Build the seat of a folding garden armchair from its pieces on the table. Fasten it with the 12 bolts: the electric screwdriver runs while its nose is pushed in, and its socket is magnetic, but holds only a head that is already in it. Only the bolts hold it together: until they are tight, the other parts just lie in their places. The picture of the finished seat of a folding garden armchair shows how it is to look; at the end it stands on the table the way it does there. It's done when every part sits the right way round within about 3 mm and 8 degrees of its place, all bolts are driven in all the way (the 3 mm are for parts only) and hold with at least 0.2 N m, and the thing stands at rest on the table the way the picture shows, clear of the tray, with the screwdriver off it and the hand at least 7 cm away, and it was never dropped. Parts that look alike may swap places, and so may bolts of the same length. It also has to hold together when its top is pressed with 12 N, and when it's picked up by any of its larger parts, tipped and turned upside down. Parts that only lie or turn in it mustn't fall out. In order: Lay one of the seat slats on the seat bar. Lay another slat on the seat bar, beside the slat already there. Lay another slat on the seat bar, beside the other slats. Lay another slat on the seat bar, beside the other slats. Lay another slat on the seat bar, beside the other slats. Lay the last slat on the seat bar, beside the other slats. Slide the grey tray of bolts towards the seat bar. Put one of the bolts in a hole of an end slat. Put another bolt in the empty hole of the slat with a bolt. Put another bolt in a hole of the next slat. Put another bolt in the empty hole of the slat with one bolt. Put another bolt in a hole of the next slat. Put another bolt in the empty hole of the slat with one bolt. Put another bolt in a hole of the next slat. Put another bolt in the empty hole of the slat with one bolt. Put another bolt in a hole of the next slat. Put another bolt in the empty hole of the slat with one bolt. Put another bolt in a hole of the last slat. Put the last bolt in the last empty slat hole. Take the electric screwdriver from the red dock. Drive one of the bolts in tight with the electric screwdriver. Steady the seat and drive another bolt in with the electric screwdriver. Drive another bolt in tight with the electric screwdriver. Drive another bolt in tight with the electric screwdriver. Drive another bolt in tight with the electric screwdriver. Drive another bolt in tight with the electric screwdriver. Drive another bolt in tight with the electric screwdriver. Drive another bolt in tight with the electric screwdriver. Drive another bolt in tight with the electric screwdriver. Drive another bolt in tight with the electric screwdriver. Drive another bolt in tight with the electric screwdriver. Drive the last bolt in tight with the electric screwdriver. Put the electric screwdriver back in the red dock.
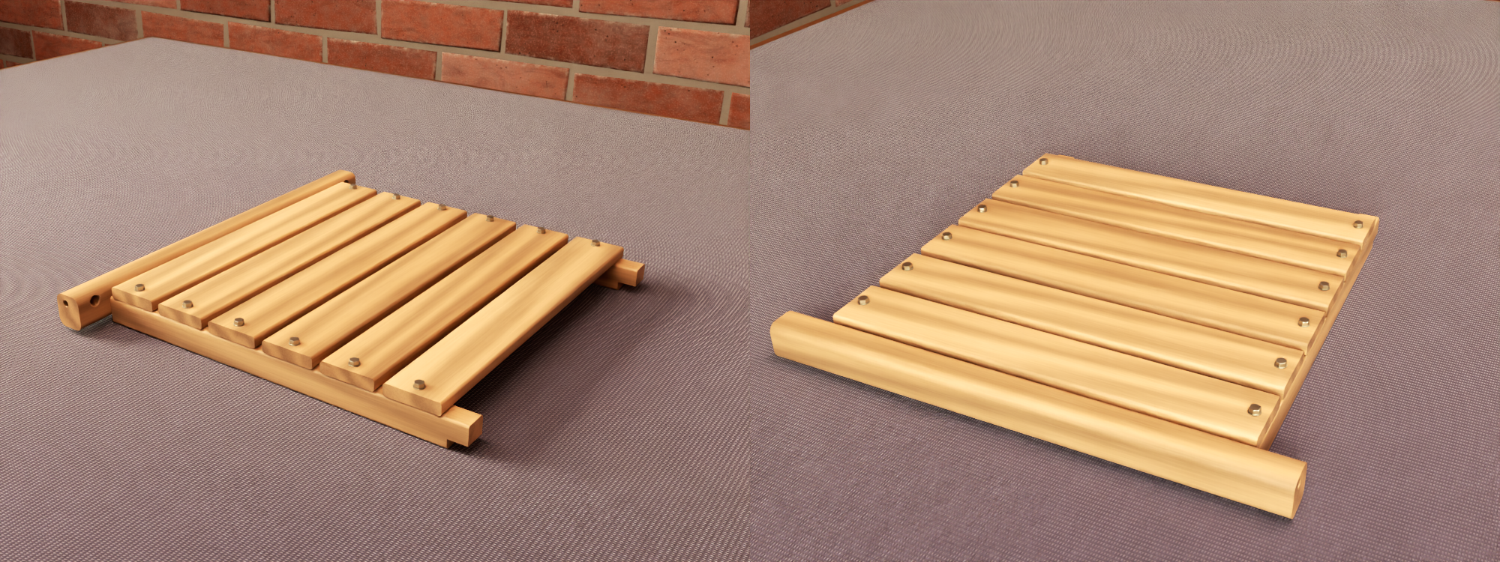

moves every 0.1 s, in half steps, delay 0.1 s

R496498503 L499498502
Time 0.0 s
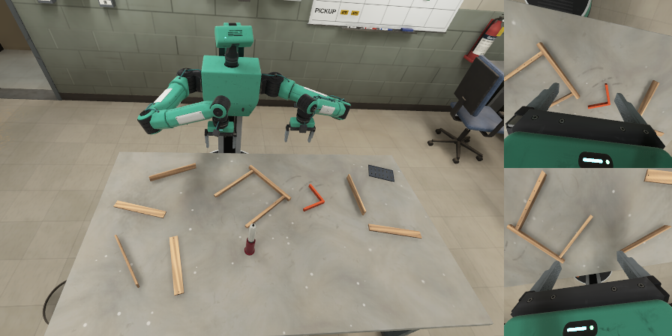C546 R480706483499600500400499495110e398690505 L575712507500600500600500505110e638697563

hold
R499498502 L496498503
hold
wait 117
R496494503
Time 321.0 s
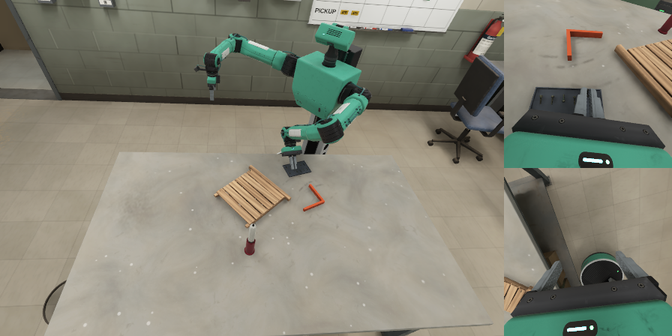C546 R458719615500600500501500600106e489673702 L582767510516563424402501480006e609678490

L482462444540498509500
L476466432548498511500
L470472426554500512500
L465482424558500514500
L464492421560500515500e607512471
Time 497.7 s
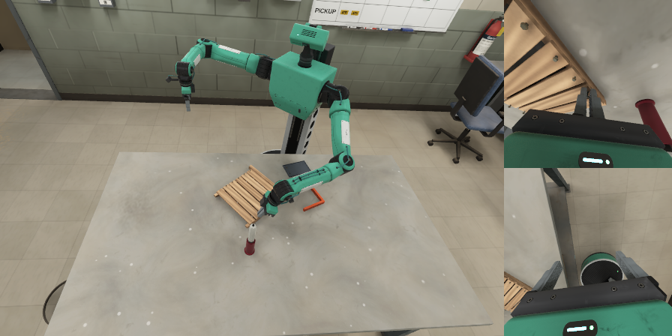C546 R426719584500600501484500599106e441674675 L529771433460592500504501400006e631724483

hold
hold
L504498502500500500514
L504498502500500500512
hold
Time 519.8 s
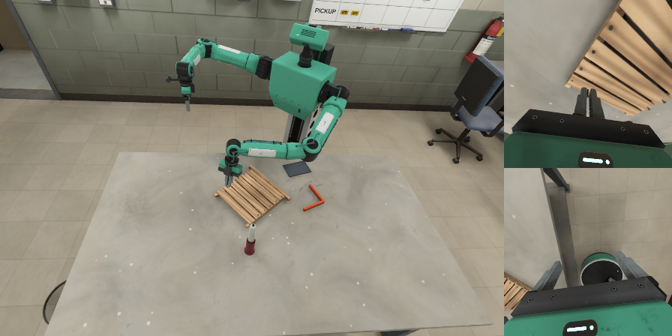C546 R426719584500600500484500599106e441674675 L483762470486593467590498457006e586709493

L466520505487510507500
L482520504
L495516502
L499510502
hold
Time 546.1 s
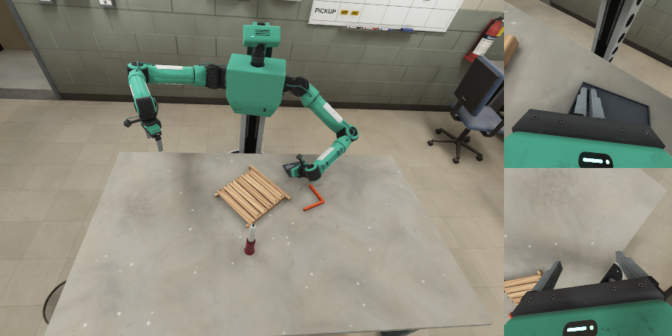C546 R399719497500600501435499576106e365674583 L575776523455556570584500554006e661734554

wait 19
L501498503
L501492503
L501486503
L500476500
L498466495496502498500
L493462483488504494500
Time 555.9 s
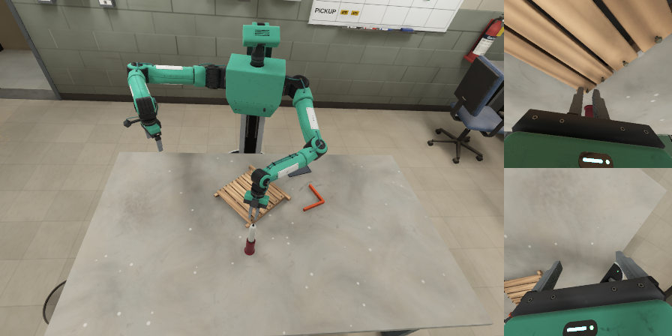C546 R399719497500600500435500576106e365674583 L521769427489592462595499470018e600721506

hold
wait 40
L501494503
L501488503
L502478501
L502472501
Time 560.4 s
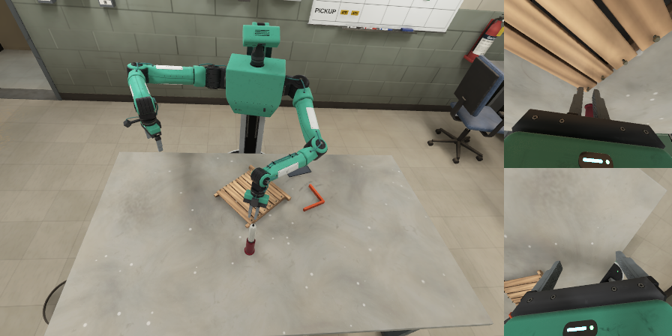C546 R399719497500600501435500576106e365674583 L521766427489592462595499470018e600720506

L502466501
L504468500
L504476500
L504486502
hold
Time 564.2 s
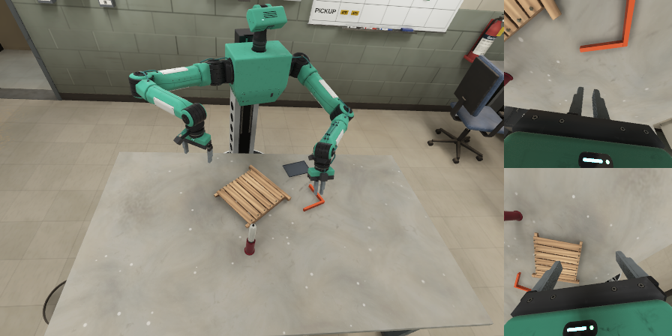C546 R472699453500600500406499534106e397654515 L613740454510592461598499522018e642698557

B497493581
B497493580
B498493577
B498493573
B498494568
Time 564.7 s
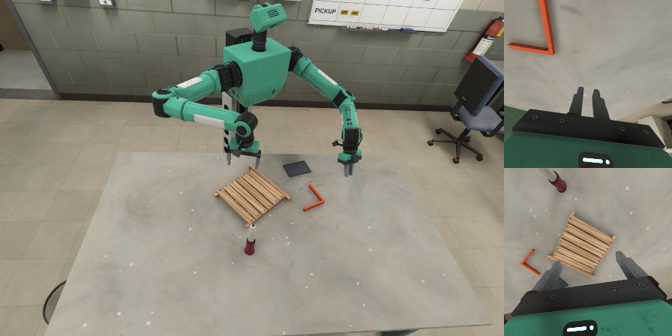C546 R515699447499600500400499508106e430654484 L651740484519592465589499546018e652698596

B498495562
B498496555
B498496548
B499496540
B499497530
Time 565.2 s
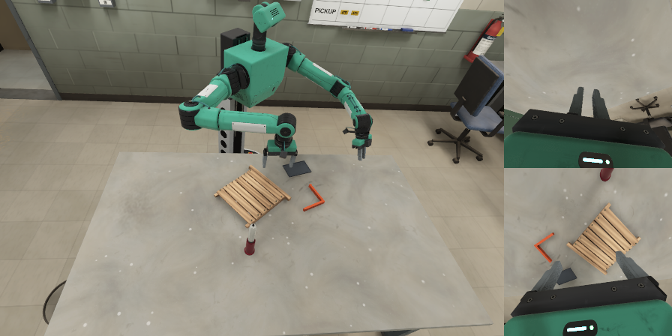C546 R549699450499600500401499487106e457654470 L674740515526592470577499564018e653698623

B499498521
B499499511
hold
hold
hold
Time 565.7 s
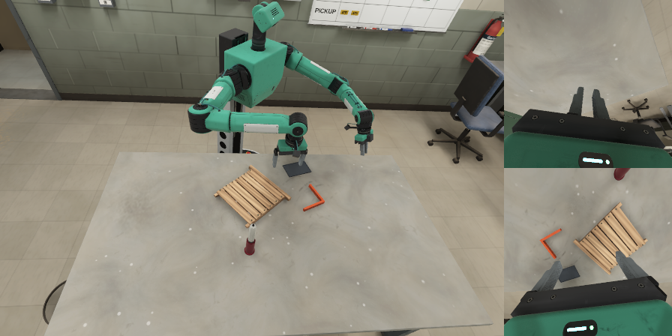C546 R553699451500600500401500485106e463654467 L677740519527592471575499566018e652698628

hold
hold
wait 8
R498498504500500500460
R496500495500502500460
R491502487500506500460
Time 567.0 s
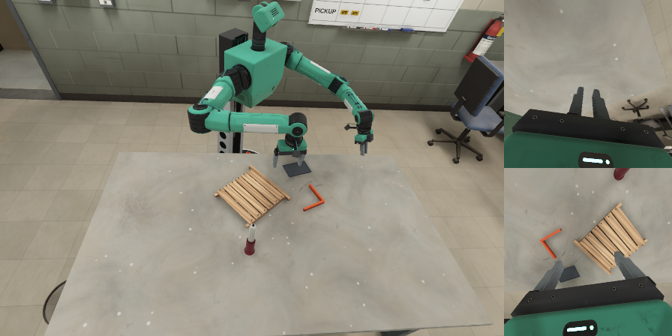C546 R553699451499600500401500485079e462654467 L677740519527592471575499566018e652698628

R480506469500514500481
R466510451500522500500
R457516435498530499500
R451520424498534499500
R450522418500536500500
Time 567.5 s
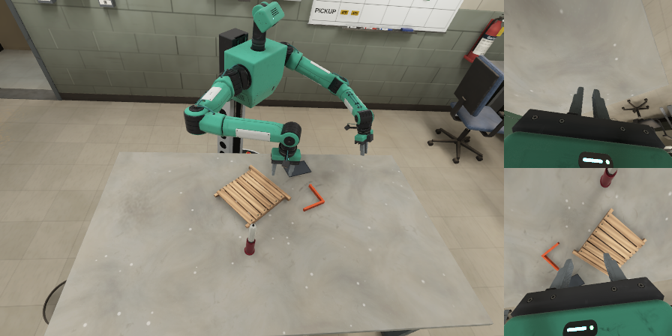C546 R544704436500600500400500507060e457658468 L677740519527592471575499566018e652698628

R450518416499536502500e497502501
R449516416497536501500
R448516417497536501500
R447518419498536499500
R449518420498536499500
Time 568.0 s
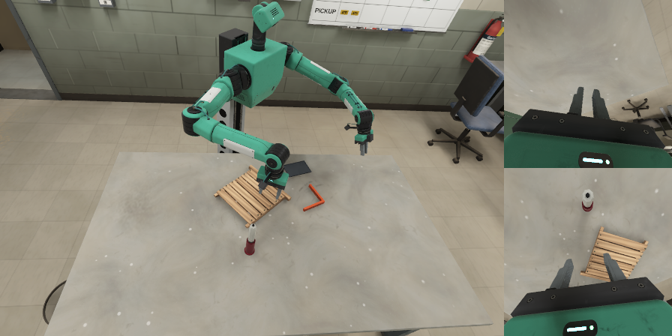C546 R530709412500600501409500540060e456659469 L677740519527592471575499566018e652698628

R450520421499536502500
R454522423499534502500
R462522434497530501500
R469522451497522501500e531500491
R480518469497514501500
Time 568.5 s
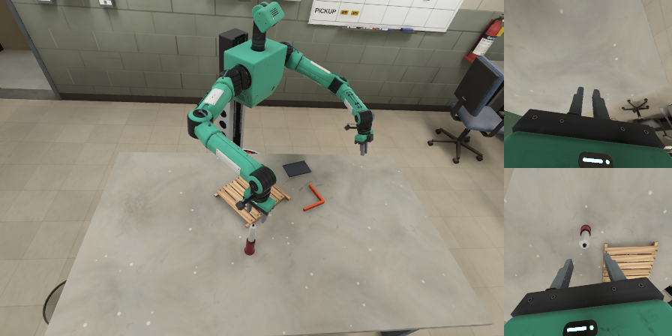C546 R518717392499600501425499566060e462661467 L677740519527592471575499566018e652698628

R491512487
R498506499
hold
R499498502
hold
hold
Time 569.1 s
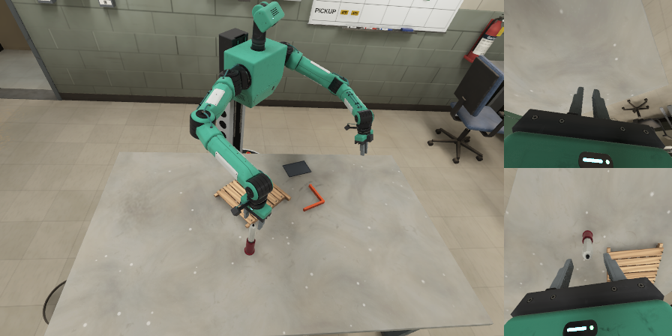C546 R517719391499600500426499567060e463661466 L677740519527592471575499566018e652698628

hold
R500496504
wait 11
R501500503500496500500
R501506503500488500500
R502514505500474500500
R502522505501464498500
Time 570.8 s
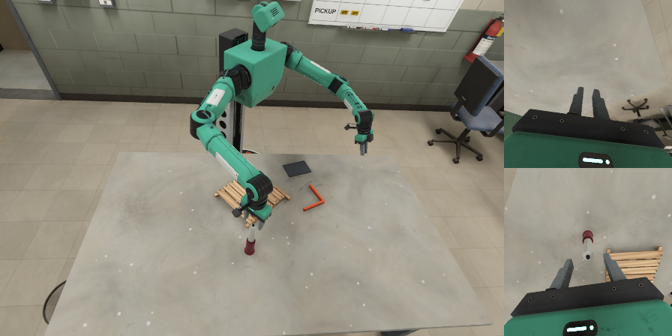C546 R518721391499600500417499556060e463662466 L677740519527592471575499566018e652697628

R502532505501464498500
R502542505500468500500
R500554504500478500500
R501558503500488500500
R499556502
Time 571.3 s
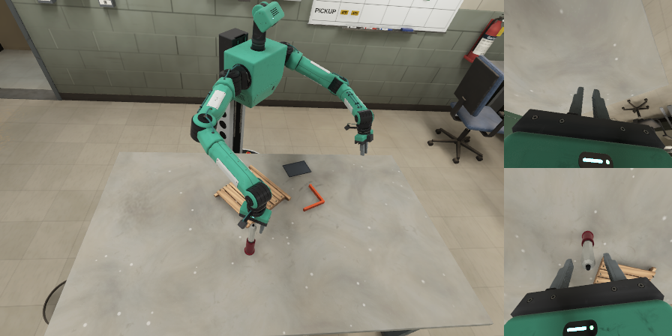C546 R518735391499600501407499537060e464666466 L677740519527592471575499566018e652697628

R498550504
R500536504
R500520504
R500506504
hold
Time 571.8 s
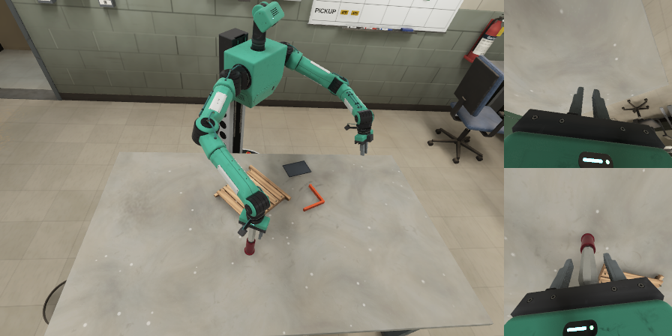C546 R518743391499600501407499537060e465669466 L677740519527592471575499566018e652697628

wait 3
R499498502
R498502504498498499500
R498506504
R498506504
R501504503
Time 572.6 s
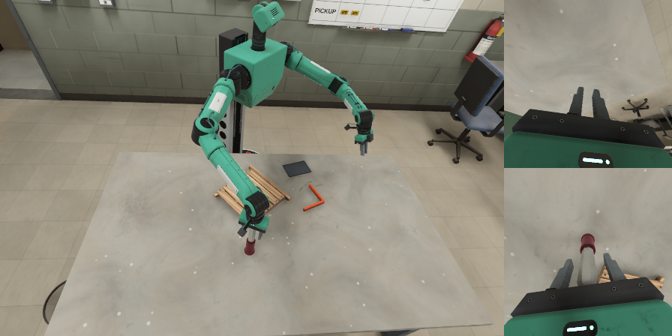C546 R518744391500600500407500536060e465670466 L677740519527592471575499566018e652697628

R501506503
R500504504
R498496504
hold
hold
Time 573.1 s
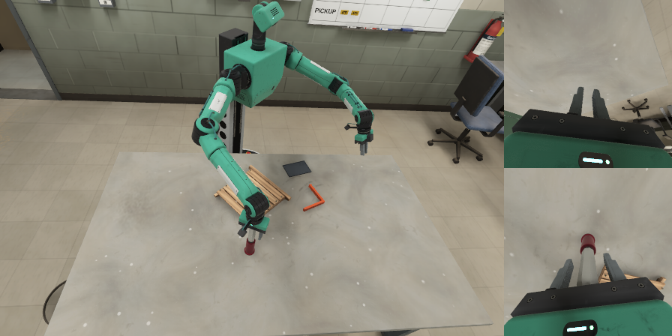C546 R518744391500600500407500536060e465670466 L677740519527592471575499566018e652698628

hold
hold
hold
R500498504500500500460
R500498504499500502460
R500496504499500502468
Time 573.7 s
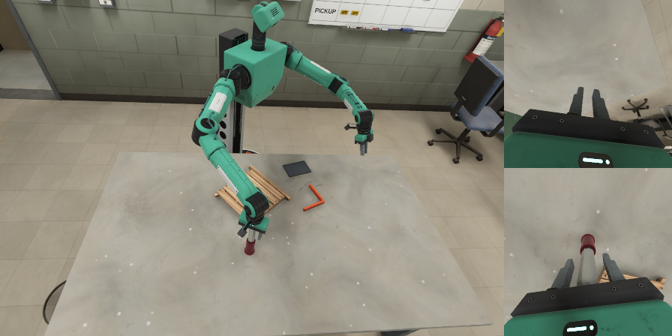C546 R518744391499600500407500536027e465670466 L677740519527592471575499566018e652697628

hold
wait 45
R498494504
R499490502
R499482502
R500472504
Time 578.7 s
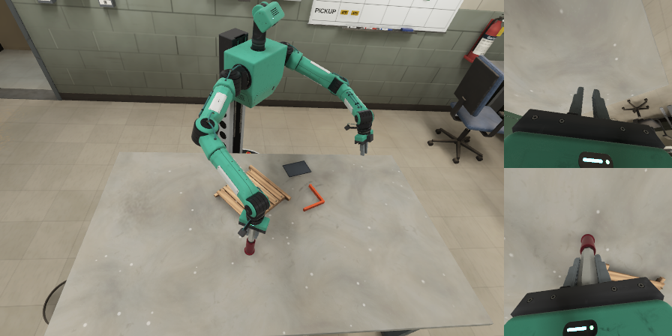C546 R518743391499600500407499536027e465669466 L677740519527592471575499566018e652698628

R502460505
R501448503
R501438503
R501428503
R498422504
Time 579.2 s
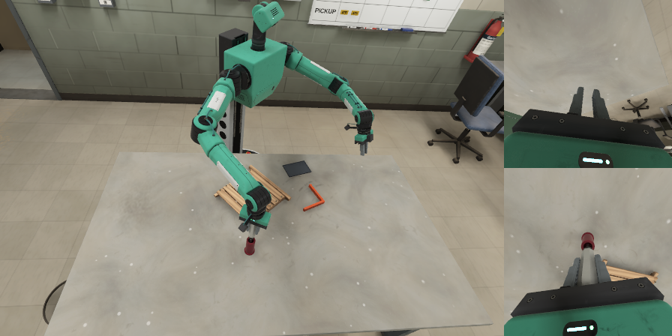C546 R518732391499600500407499536027e463666466 L677740519527592471575499566018e652697628

R498420504
R498426504
R501434503
R501450503
R500468504
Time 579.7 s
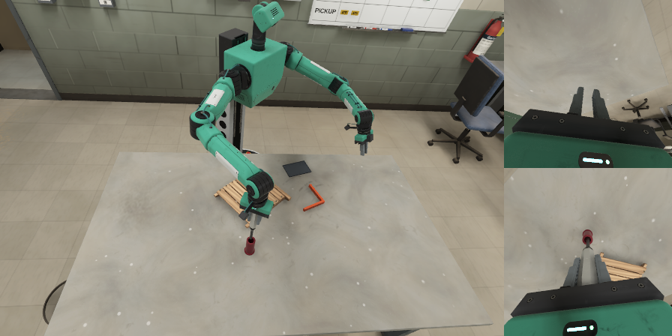C546 R518714391499600500407499536027e463661466 L677740519527592471575499566018e652697628

R500480504
hold
hold
hold
hold
hold
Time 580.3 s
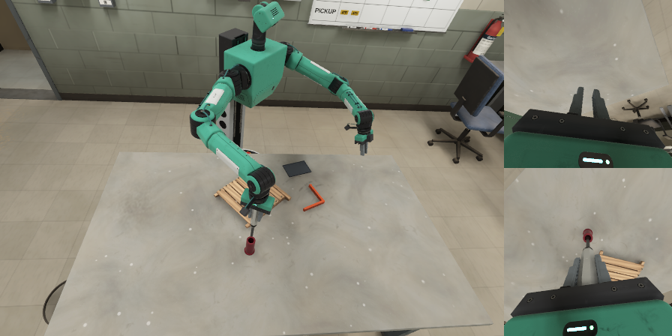C546 R518711391499600500407499536027e464660466 L677740519527592471575499566018e652697628

B495495496
B486486488
B475476479
B466468471
B461462467
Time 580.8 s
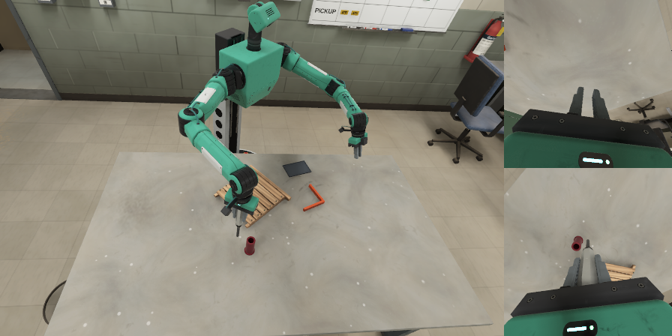C546 R492711390499600500409499542027e440660468 L658740509525592469579499561018e639697619

B460461466
B463465469
B470472474
B481481482
B492492492
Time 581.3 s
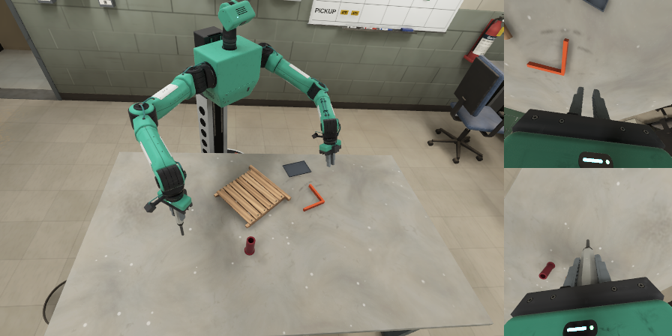C546 R441711391500600500414500551027e402660474 L619739492522592467585498553018e614698604

hold
hold
hold
hold
R491496504499500497500
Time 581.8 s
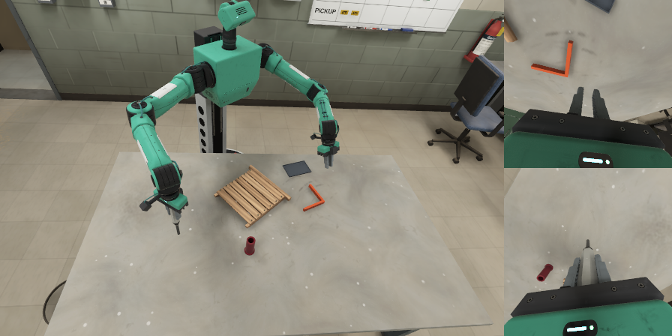C546 R442711391499600500414499551027e401660474 L620740492522592467585499553018e613697603

hold
hold
hold
hold
hold
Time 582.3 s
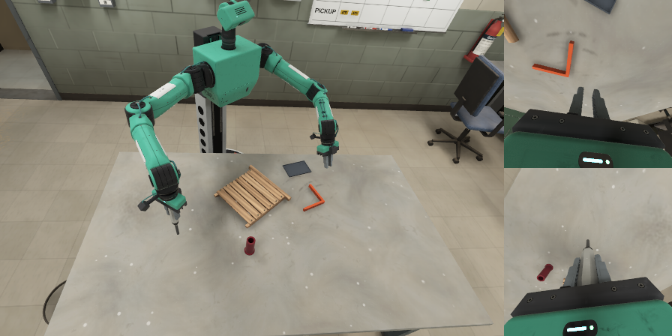C546 R442711391500600500414500551027e400660474 L620740492522592467585499553018e613698603

hold
hold
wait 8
R500494504
R500490504 L501492503
R500482504 L501484503
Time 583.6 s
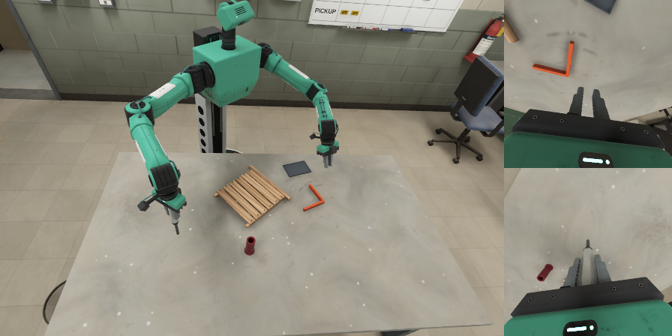C546 R442711391500600500414500551027e400660474 L620740492522592467585499553018e613697603

R500470504 L500472504
R503462508 L497464505
R503462520500498500500 L490456511504496502500
R503470538500496500500 L478452520506488505500
R505486561500492500500 L463452533512480508500
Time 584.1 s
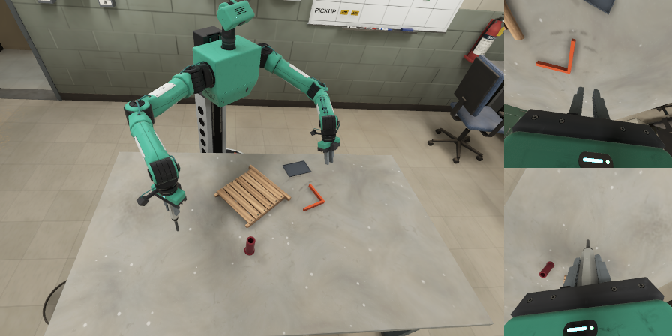C546 R443703394499600500413500550027e398659476 L618730493522593470583499556018e614693602

R508498581500490500500 L448458545518472514500
R510508595500490500500 L432460555520466517500e494484481
R513514603500488500500 L420460560522462523482
R515514604503488499500 L416460563521460524500e496482487
R519514604503488499500 L416464560520458526500e503462495
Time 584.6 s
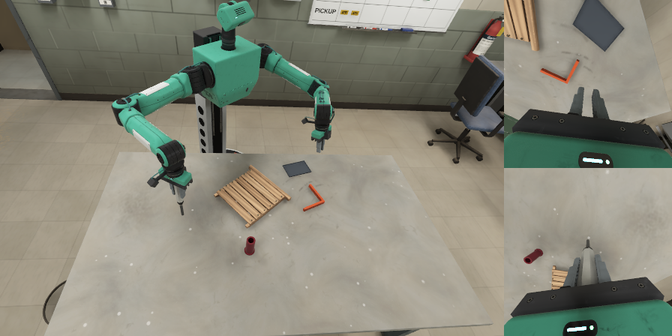C546 R445706416499600499409500541027e381664485 L601720506513599490564499577000e613689600

R527516601503488499500 L413472548519456530500e505450494
R534516600502488501500 L409478532517454533500e503452490
R543518596502486501500 L406484513516450539500e498458486
R550518591501486498500 L403486498512446542500e493480483
R554518588501486498500 L402492490508446542500
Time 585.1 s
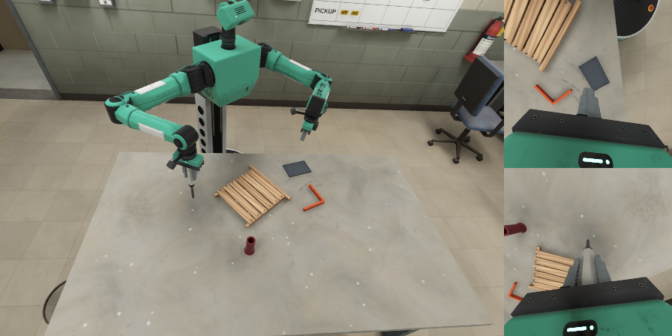C546 R454711442499600499405500530027e375666489 L577714514484599505526500597000e614679598

R556518589500486500500 L403496487503448542500
R558516588502486501500 L406502477499448542500
R561516587502486501500e530488477 L410508465497448541500
R562518585501486498500 L417516451493452539500e476572494
R562520585501488498500 L428524439489456535500
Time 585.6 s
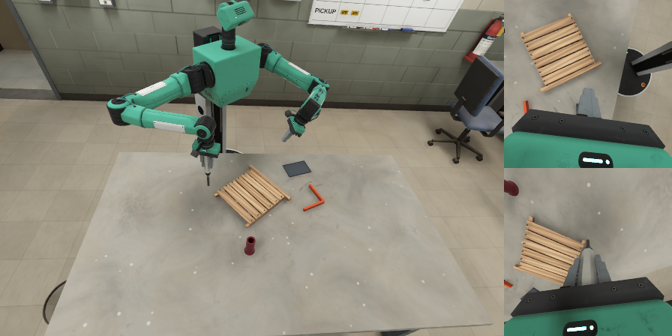C546 R471717466500600499401500516027e380665485 L550715505448584487474499597000e610693597

R565520580500488500500e554488465 L434532426486458531500
R573518573500486500500 L438532419485458530500
R581516566500488500500 L442536419484460528500
R587518562502488501500e598486453 L449540425483462525500
R591518560501488498500 L458550441484468519500
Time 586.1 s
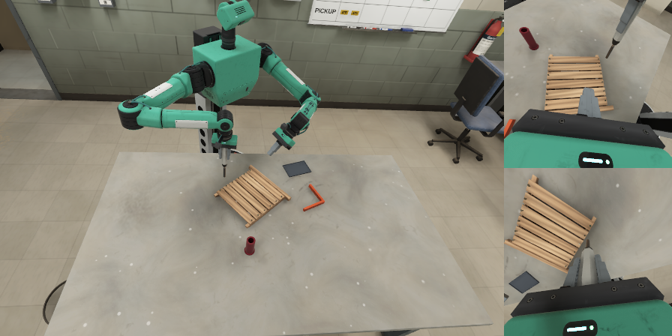C546 R489722483499600499400499506027e400661474 L535724486438567459444499583000e600710593

R589518559501488498500 L472562459486476513500
R576520554500488500500 L482578478492486507500e469548509
R561522544500490500500 L490592493
R541526530 L496596500497498501500
R521526520501498498500 L497598501
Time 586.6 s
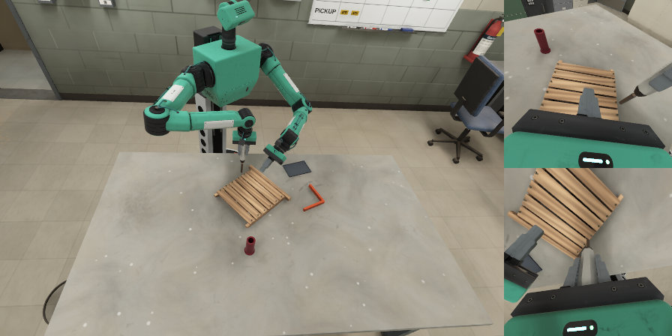C546 R509729496499600499400499496027e423661468 L530744477440558445432500574000e592724596

R506518510 L499590502e475536510
R500510504500498500500 L501580503
L503562504
R501498503 L503544504
L501526503
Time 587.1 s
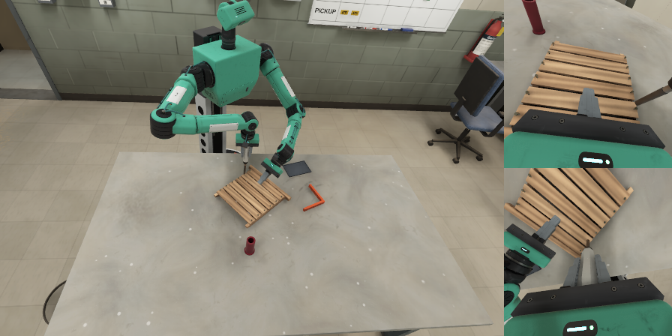C546 R511733498500600500400500495027e425663467 L530765477440558445432500574000e586732598

L501514503
hold
hold
L501498503
hold
hold
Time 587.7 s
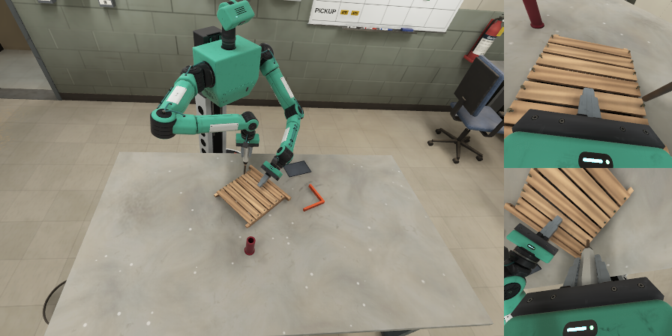C546 R511733498500600500400500495027e425663467 L530769477440558445432500573000e586733598

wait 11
R500498504
R501500507
R501502512
R499504515
R498506513498500499500
R498504508
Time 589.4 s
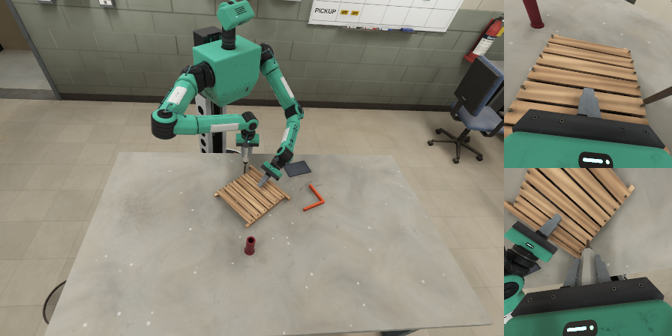C546 R511735500500600499400500495027e426664467 L530769477440558445432500573000e586733598

R500502504
hold
R501496503
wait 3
R501498503
R498502504
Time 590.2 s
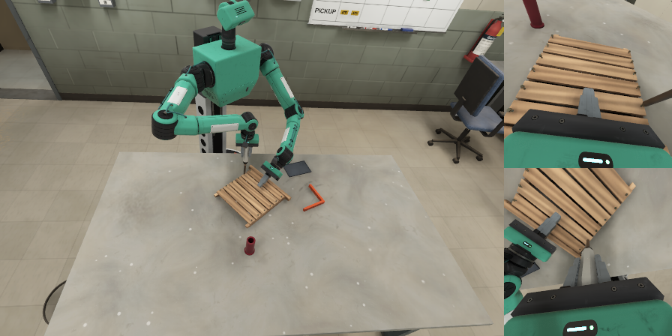C546 R511736500500600499400500495027e426664467 L530769477440558445432500573000e586733598

R498504504
R501502503
R501502503
R499504502
R499504502
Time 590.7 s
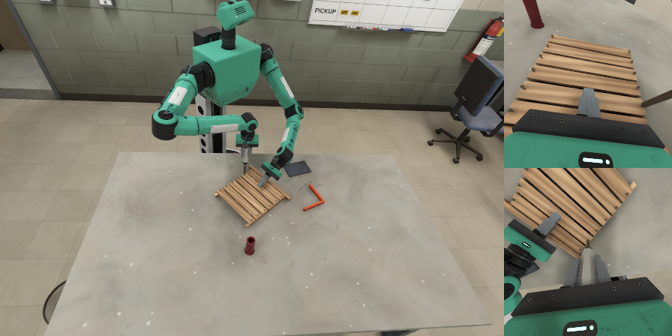C546 R511737500500600499400500495027e426665467 L530769477440558445432500573000e586733598

hold
hold
R499504502
hold
hold
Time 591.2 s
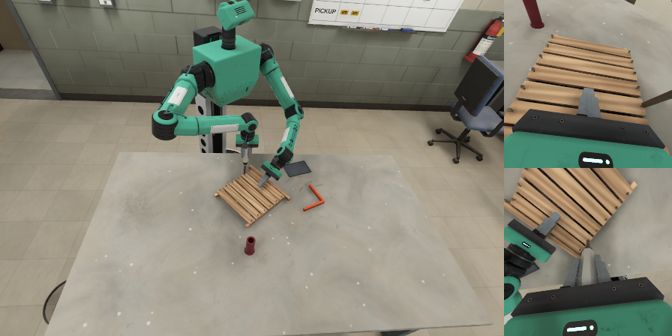C546 R511737500500600499400500495027e426665467 L530769477440558445432500573000e586733598

hold
R499504502
hold
hold
R499504502
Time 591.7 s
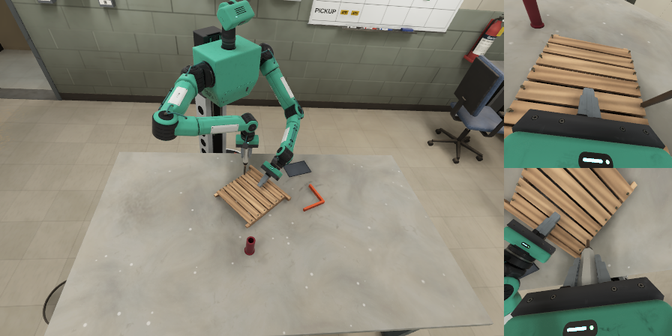C546 R511737500500600499400500495027e426665467 L530769477440558445432500573000e586733598

hold
hold
hold
hold
R499504502
